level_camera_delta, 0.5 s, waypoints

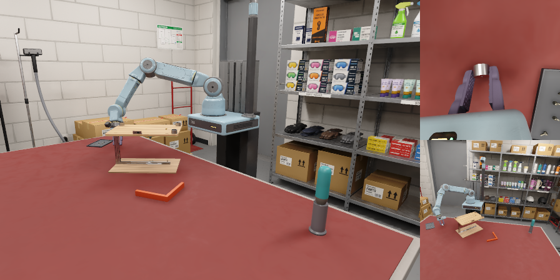R -539 422 1500, 4 88 -48, -100 1 -6, 25. Base. Camera 450, 0 26 97, 100 -1 0

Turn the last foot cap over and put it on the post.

R487503513455486495496 B500500500
